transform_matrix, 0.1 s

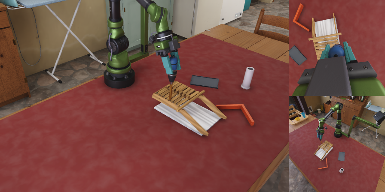R 396 -29 247, 42 0 -91, 4 -100 2, 40. Camera 985 -755 771, -59 56 -58, 69 73 1
matrix: 0.906 0.045 0.421 0.396 0.048 -0.999 0.003 -0.029 0.421 0.017 -0.907 0.247; gripper: 0.040

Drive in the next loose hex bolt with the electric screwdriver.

matrix: 0.910 0.044 0.412 0.395 0.046 -0.999 0.006 -0.029 0.412 0.014 -0.911 0.245; gripper: 0.000
